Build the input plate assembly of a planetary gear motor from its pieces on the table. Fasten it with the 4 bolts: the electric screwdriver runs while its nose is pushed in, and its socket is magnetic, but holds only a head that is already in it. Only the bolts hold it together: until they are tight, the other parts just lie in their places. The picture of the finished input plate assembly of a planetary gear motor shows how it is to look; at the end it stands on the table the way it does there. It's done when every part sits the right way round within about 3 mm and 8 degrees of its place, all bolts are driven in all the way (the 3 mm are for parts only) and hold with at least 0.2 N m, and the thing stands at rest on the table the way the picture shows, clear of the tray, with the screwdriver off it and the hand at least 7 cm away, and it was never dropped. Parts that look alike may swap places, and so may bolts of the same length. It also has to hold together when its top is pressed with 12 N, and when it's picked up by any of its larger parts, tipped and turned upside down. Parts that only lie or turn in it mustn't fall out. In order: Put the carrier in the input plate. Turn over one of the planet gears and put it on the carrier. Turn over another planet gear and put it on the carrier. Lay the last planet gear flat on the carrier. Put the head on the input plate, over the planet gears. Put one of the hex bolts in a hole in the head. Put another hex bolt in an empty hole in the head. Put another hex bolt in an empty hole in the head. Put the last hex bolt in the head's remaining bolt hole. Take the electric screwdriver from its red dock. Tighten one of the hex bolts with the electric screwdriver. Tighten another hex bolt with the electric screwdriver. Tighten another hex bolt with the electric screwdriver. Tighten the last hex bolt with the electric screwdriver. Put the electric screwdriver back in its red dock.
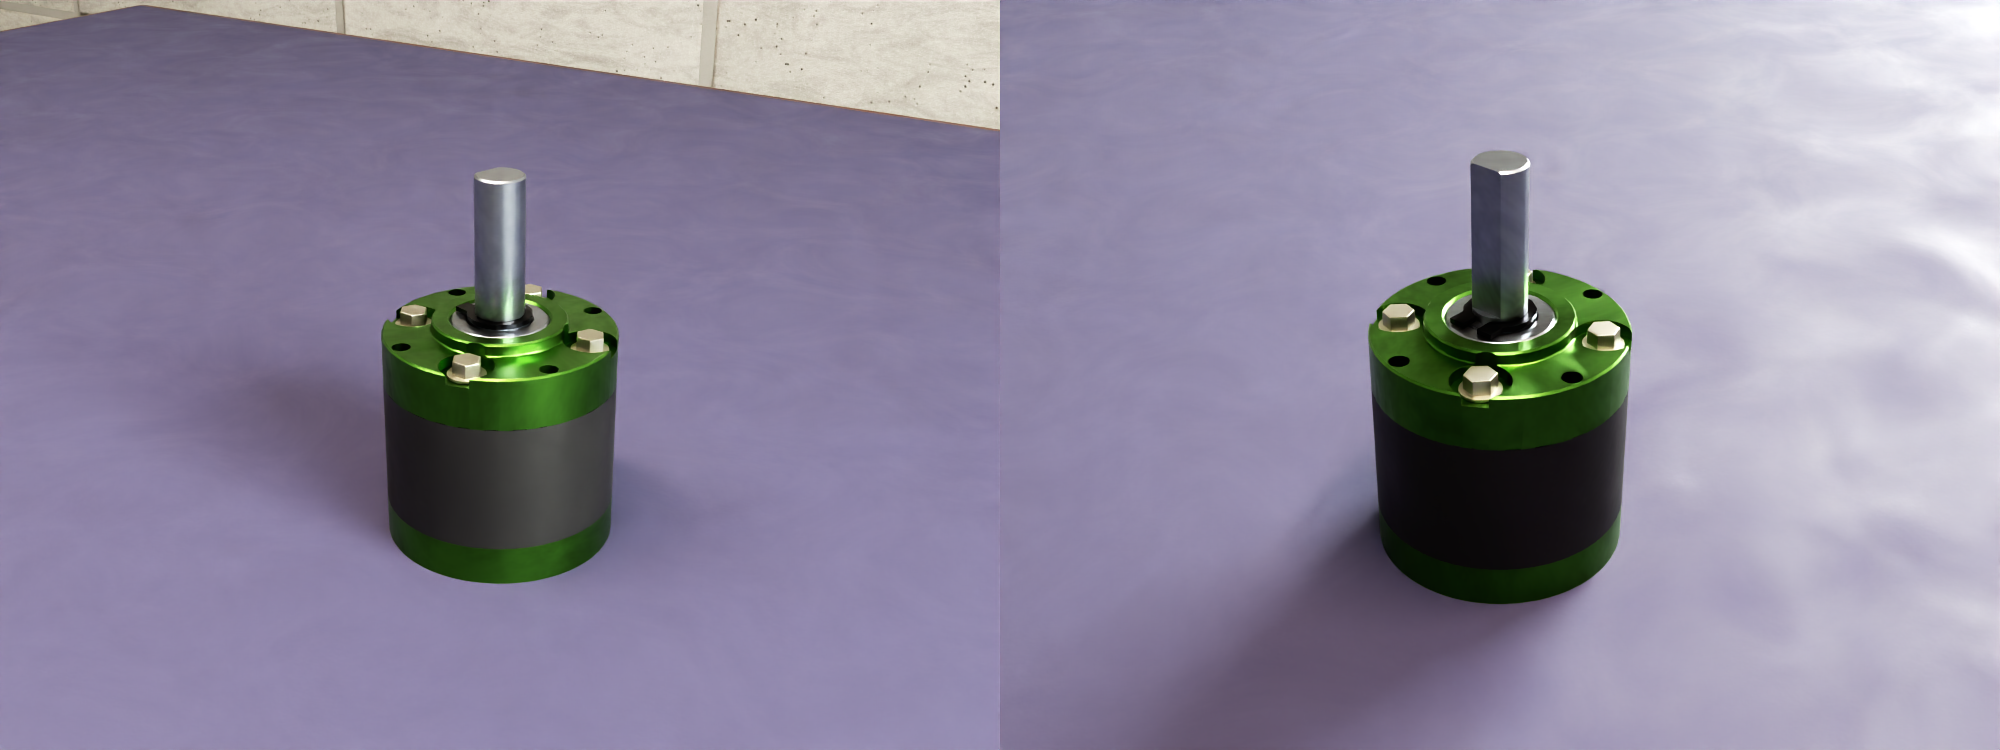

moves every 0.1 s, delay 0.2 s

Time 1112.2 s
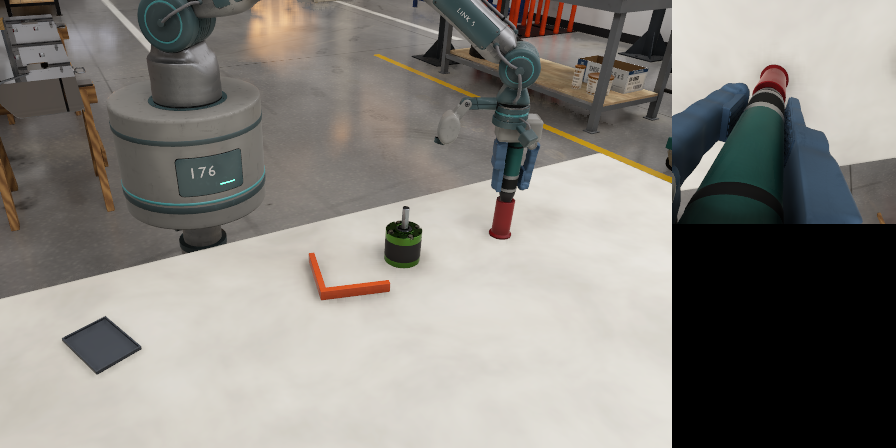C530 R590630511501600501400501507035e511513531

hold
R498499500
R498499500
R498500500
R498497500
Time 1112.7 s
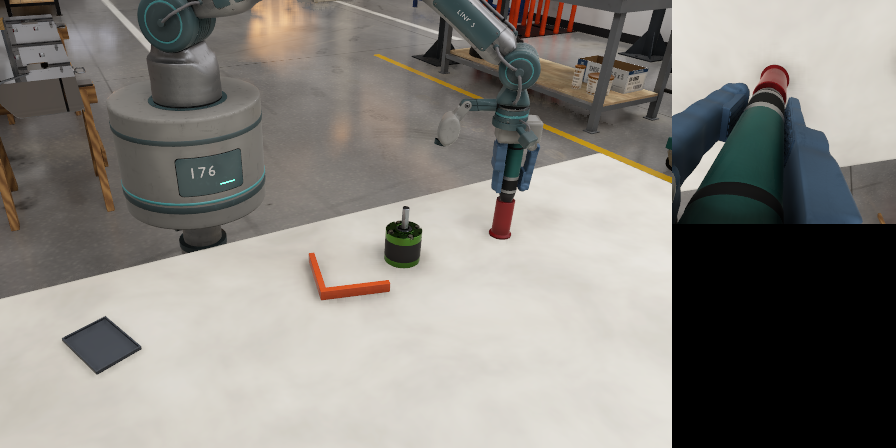C530 R590630511502600501400501507035e511514531

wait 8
R498498500499500500515
R498498500499500500513
hold
hold
hold
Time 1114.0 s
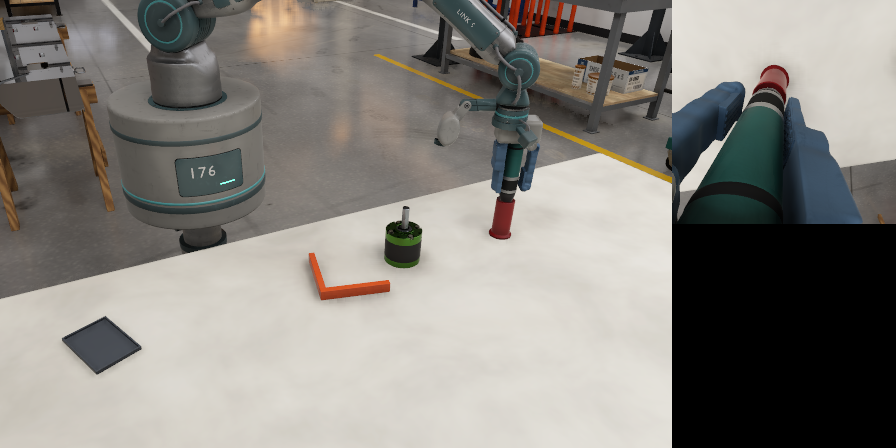C530 R590630511502600501400502507052e511514531

R498499501
R497498501
R495495501
R495489501
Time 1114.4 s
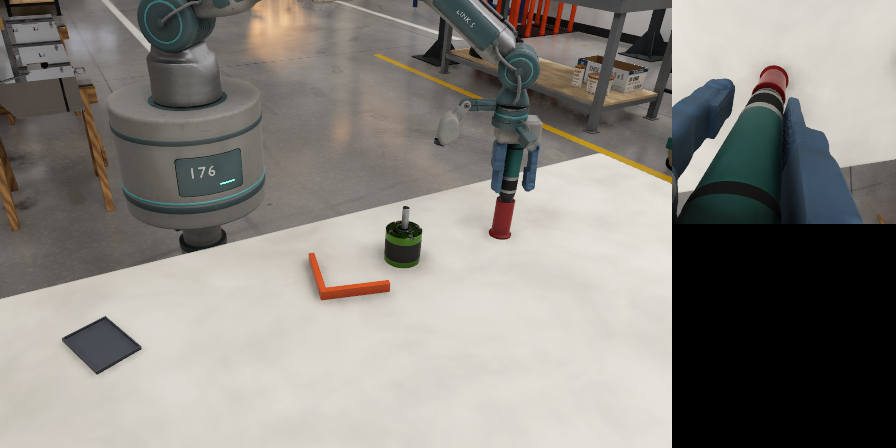C530 R589630511501600501400501507048e511514531

R496481501
R498473500
R497465500
R497460501
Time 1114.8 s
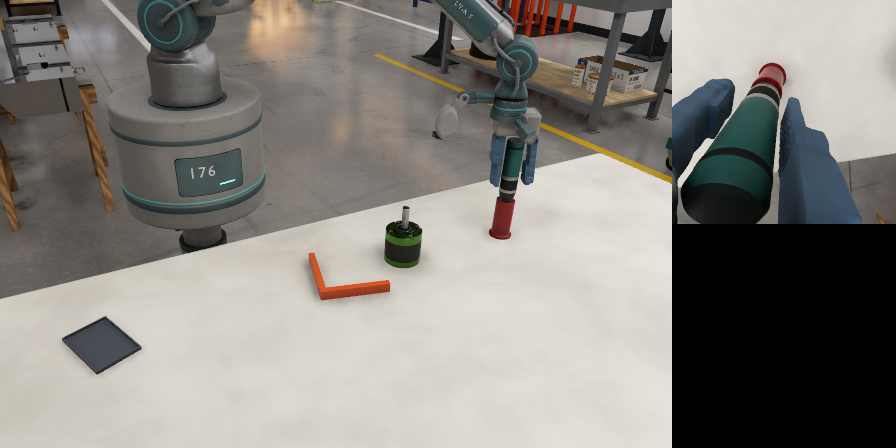C530 R588625511502600501400502507048e510510531

R497458501
R499459501
R500462500
R500467500
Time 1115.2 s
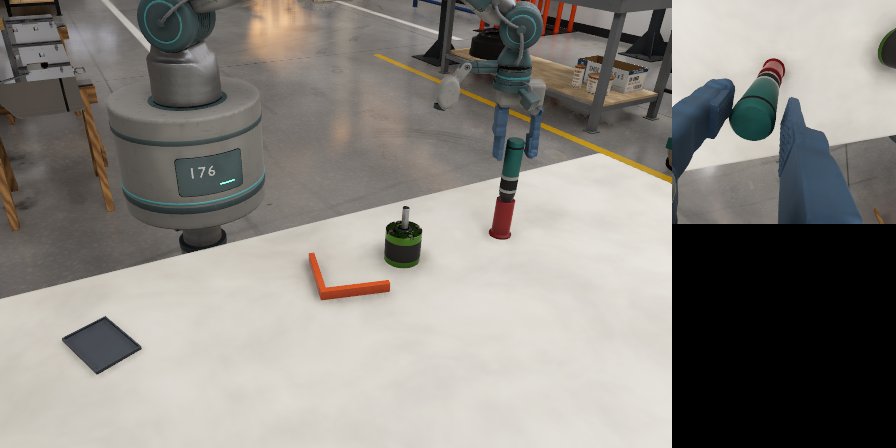C530 R588610511502600501400502507048e506502532

R499474501
R499480501
R499489501
hold
